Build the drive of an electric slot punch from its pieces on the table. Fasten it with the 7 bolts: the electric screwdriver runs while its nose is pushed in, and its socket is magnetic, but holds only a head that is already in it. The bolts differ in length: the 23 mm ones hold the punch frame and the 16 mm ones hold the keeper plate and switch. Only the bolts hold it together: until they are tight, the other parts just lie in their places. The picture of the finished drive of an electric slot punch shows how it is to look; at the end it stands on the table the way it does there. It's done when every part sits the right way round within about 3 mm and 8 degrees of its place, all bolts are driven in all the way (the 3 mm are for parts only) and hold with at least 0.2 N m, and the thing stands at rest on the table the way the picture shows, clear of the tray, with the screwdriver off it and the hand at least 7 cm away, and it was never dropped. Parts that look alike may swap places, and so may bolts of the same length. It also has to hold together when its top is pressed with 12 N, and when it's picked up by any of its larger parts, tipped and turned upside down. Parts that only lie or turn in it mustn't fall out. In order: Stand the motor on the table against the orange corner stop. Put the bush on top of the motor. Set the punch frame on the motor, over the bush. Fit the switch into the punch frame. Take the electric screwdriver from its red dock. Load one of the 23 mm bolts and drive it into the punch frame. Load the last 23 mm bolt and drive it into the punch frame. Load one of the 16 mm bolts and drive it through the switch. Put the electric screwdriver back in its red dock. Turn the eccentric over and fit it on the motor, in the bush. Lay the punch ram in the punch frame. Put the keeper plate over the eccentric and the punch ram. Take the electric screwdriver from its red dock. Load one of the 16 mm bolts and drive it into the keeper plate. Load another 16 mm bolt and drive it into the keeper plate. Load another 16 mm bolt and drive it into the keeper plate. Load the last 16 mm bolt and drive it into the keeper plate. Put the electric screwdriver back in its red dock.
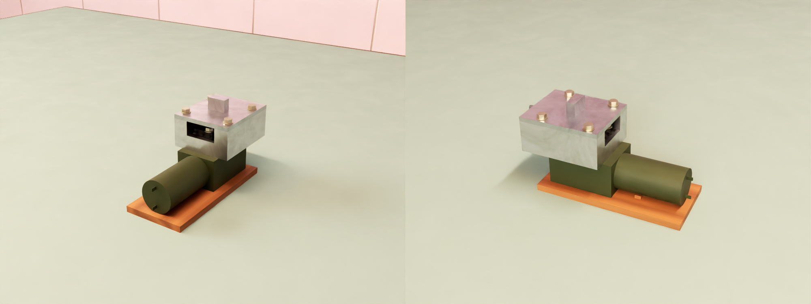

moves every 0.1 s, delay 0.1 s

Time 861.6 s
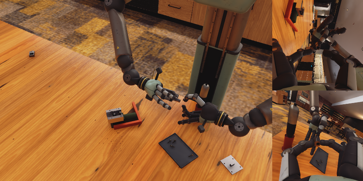C544 R544687434582504443453449428012t500483628i523577645m500513630r477578645e477629535 L553688429416500554500400499025t500522629i523398629m500479631r477401632e662622406

L511499494
L507499496
hold
L501500501
hold
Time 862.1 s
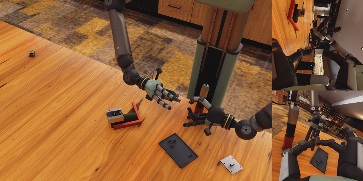C544 R544687434582504443453449428012t500483628i523577645m500513630r477578645e477629535 L556688427416499554500400499025t500522629i523398629m500479631r477401632e664621406

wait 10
Rm500483491
hold
hold
hold
Rm500483490
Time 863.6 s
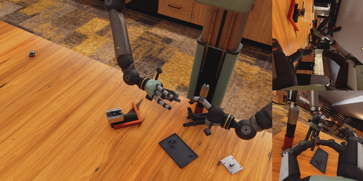C544 R544687434582504443453449428012t500483629i523577645m500513630r477578645e477629535 L556688427416499554500400499025t500522629i523398629m500479631r477401632e664621406

B500504500
B500514500
B500527500
B500539500
B500549500
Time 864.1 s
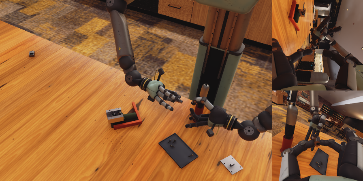C544 R550687431582503443452449429012t500483629i523577645m500513630r477578645e486629529 L561688423416500554500400499025t500522629i523398629m500479631r477401632e673621401

B500557501
B500560501
B500561500
B500560500
B500554500
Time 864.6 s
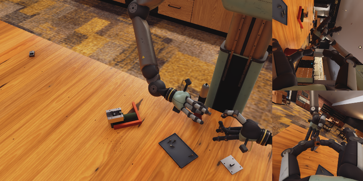C544 R578687413582504443453449428012t500483629i523577645m500513630r477578645e513629512 L589688405416499554500400499025t500522629i523398629m500479631r477401632e700621383

B500544500
B500534500
B500522500
hold
hold
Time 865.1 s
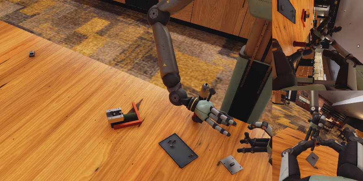C544 R595687402582504443453449428012t500483629i523577645m500513630r477578645e526628503 L606688394416499554500400499025t500522629i523398629m500479631r477401632e713621374

hold
hold
hold
hold
hold
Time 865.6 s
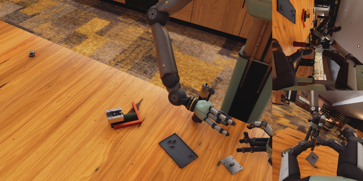C544 R593687402582504443453449428012t500483629i523577645m500513630r477578645e526629503 L605688395416499554500400499025t500522629i523398629m500479631r477401632e713621375

hold
hold
hold
hold
hold
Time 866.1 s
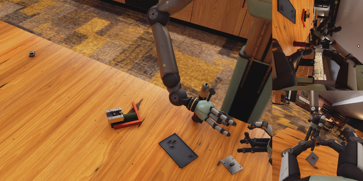C544 R594687402582504443453449428012t500483629i523577645m500513630r477578645e526629503 L605688395416499554500400499025t500522629i523398629m500479631r477401632e713621375

hold
hold
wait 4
R500499501
R496500503502501501500
R490501505504503502500
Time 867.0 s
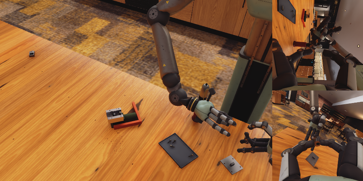C544 R593687403582505443453449428012t500483629i523577645m500513630r477578645e526628504 L605688395416499554500400499025t500522629i523398629m500479631r477401632e713621375

R482502507507505503500
R473503510510507504500
R464503513513509505500
R459504514515510505500
R457503514515511506500
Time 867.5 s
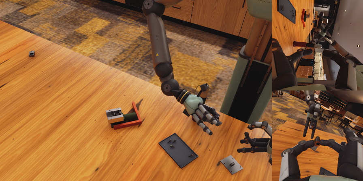C544 R576690408572524435446461426012t500483629i523577645m500513630r477578645e520620515 L605688395416499554500400499025t500522629i523398629m500479631r477401632e713621375

R457503514516511507500
R455503515517511507500e487473517
R454503515516511506500
R455503515516512506500
R456504515516512507500
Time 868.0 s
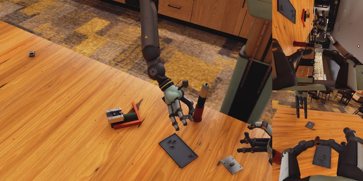C544 R551693415553552433434476429011t500483629i523577645m500513630r477578645e514607525 L605688395416499554500400499025t500522629i523398629m500479631r477401632e713621375

R456503515517511507500
R458503514517511506500
R458503513517511506500
R458503513516511507500
R456503513516511507500e494489492
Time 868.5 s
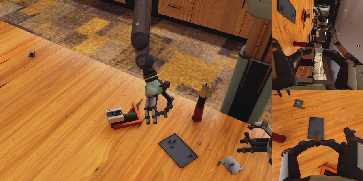C544 R526696423531577444421488439011t500483629i523577645m500513630r477578645e511599527 L605688395416499554500400499025t500522629i523398629m500479631r477401632e713621375

R458503515517511507500
R457503515517511507500
R458504515517511507500
R459505514517511507500
R459506514517511507500
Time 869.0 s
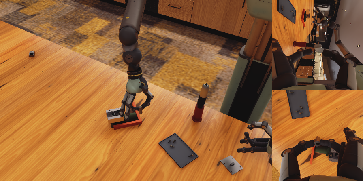C544 R502699431511594467411494454011t500483629i523577645m500513630r477578645e509597520 L605688395416499554500400499025t500522629i523398629m500479631r477401632e713621375

R458506514517512507500
R460506513516511506500
R464508511515509505500
R472510508512507505500
R480510505508505504500
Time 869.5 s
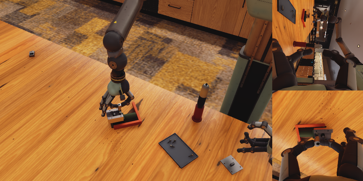C544 R480703438498600493405496471011t500483629i523577645m500512630r477578645e509600505 L605688395416499554500400499025t500522629i523398629m500479631r477401632e713621375

R488509503506504503500
R495506502
R499504501
R501502501
hold
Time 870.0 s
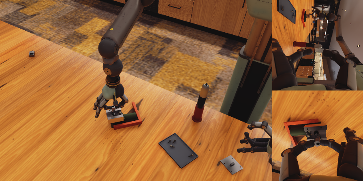C544 R477707439495600498404495474011t500483629i523577645m500512630r477578645e510602499 L605688395416499554500400499025t500522629i523398629m500479631r477401632e713621375

hold
hold
hold
hold
hold
hold
hold
hold
hold
hold
hold
hold
hold
hold
hold
hold
hold
hold
hold
hold
hold
hold
hold
hold
hold
hold
hold
hold
hold
hold
hold
hold
hold
hold
hold
hold
Rm500484491
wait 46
R502501500
R502503499501501500500
R503504498501502499500
R503505498501502499500
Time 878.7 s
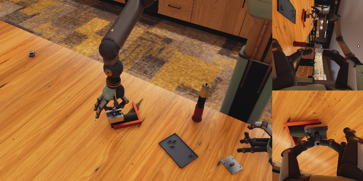C544 R477708438495600499403495475011t500483629i523577645m500513630r477578645e510603497 L605688395416499554500400499025t500522629i523398629m500479631r477401632e713621375

R503504499501501500500
R502502500
hold
hold
R501499500
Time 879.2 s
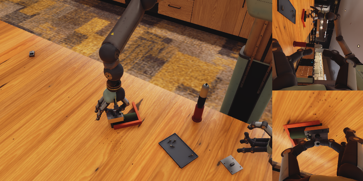C544 R478710438496600500403496476011t500483629i523577645m500513630r477578645e511604496 L605688395416499554500400499025t500522629i523398629m500479631r477401632e713621374

hold
hold
hold
hold
hold
R501499501
hold
hold
hold
hold
hold
hold
hold
hold
hold
hold
Rt500511493
hold
hold
hold
hold
hold
hold
hold
hold
hold
hold
hold
hold
hold
hold
hold
hold
hold
Rt500511494
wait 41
R501499501500499500500
hold
R501499501500499500500
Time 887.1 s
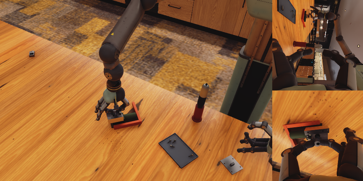C544 R478710438496600500403496475011t500484628i523577645m500513630r477578645e511604496 L605688395416499554500400499025t500522629i523398629m500479631r477401632e713621374

R501500501
hold
R501500500
hold
hold
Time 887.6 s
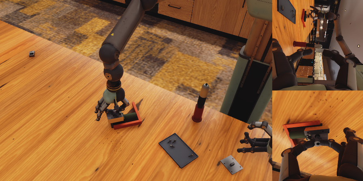C544 R478711438496600500403496474011t500484628i523577645m500513630r477578645e511604495 L605688395416499554500400499025t500522629i523398629m500479631r477401632e713621375

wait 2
R502499501
hold
R501499501
Rm500483490
R500499501
hold
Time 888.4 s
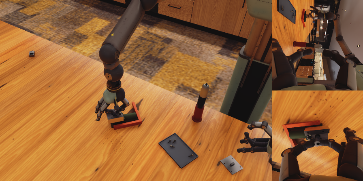C544 R478711438496600500403496474011t500484628i523577645m500513630r477578645e511604495 L605688395416499554500400499025t500522629i523398629m500479631r477401632e713621375

hold
hold
hold
R502500501
hold
R501501501e500498496
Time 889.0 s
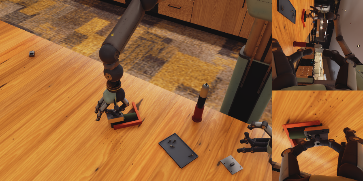C544 R478711438496600500403496474011t500484628i523577645m500513630r477578645e511604495 L605688395416499554500400499025t500522629i523398629m500479631r477401632e713621375

R500501500
R500501500
R501501501
R501502501
R501502501
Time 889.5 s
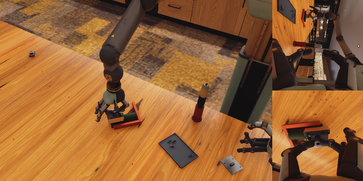C544 R477712438496600500403496475011t500484628i523577645m500513630r477578645e511604494 L605688395416499554500400499025t500522629i523398629m500479631r477401632e713621374

R501501502
R501501502
R501502502
R500502501
R500502500
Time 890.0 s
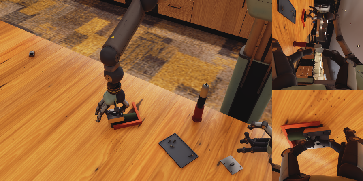C544 R478714438496600500403496474011t500484628i523577645m500513630r477578645e511605494 L605688395416499554500400499025t500522629i523398629m500479631r477401632e713621374

R501502500
R501502500
R501502501
R501501501
hold
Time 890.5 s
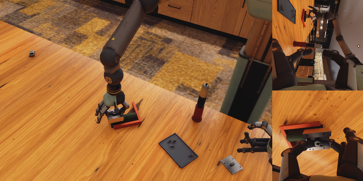C544 R477715438496600500403496475011t500484628i523577645m500513630r477578645e512605493 L605688395416499554500400499025t500522629i523398629m500479631r477401632e713621374

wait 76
Rt500510494m500485491
Rt500504498m500493497
Rt500499500m500499500
Rm500501500
Rt500499500
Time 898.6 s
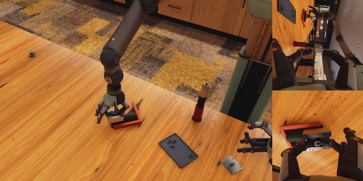C544 R477715438496600500403496475014t500482629i523577645m500514631r477578645e512605493 L605688395416499554500400499025t500522629i523398629m500479631r477401632e713621374

Rt500499500m500500499
Rt500498500m500501499
Rt500494500i500505498m500506499r500505498
Rt500493501i500515492m500507500r500514492
Ri500517491m500505500r500514492
Rt500495501i500516490m500502500r500513492
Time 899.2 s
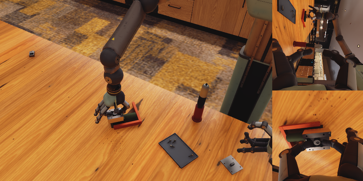C544 R477715438496600500403496475025t500478628i523589639m500520630r477588640e512605493 L605688395416499554500400499025t500522629i523398629m500479631r477401632e713621374

R502499501i500512491r500512491
R502498501i500506495m500499500r500510492
R502495501i500506494r500508494
R503492501t500497502i500504496r500505496
R502488501t500501501
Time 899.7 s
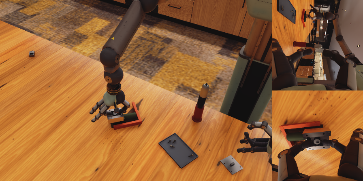C544 R478714438496600500403496474028t500475629i523598633m500520630r477602630e511605494 L605688395416499554500400499025t500522629i523398629m500479631r477401632e713621374

R501485501t500503500i500502498
R500486501i500502498
R501490501
R501494501t500502500
hold
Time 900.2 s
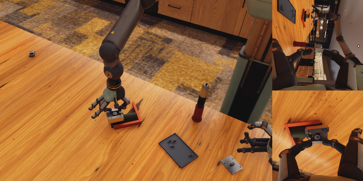C544 R478708438496600500403496474025t500477629i523596635m500520630r477602629e510602497 L605688395416499554500400499025t500522629i523398629m500479631r477401632e713621374

R501498500
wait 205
L501498500
L501496500
L501492501
L501488501
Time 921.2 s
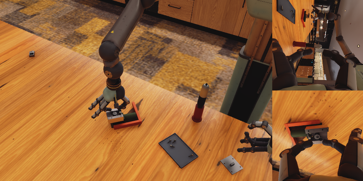C544 R478708438496600500403496474024t500478629i523596635m500520630r477602629e510602496 L605686395416499554500400499025t500522629i523398629m500479631r477401632e714620374

L501486500
L501487500
L501490501
L501493500
hold
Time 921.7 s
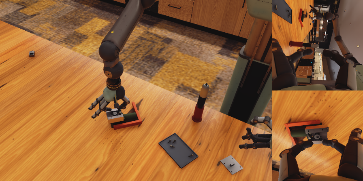C544 R478708438496600500403496475024t500478629i523596635m500520630r477602629e510602496 L605681395416500554500400499025t500522629i523398629m500479631r477401632e717617372

L501498501
hold
hold
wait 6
B501495500
B502488500
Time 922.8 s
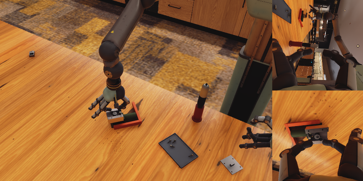C544 R477708438496600500403496475024t500478629i523596635m500520630r477602629e509602497 L605681395416499554500400499025t500522629i523398629m500479631r477401632e716617373

B503480500
B504472500
B505465500
B506458500
B507453500
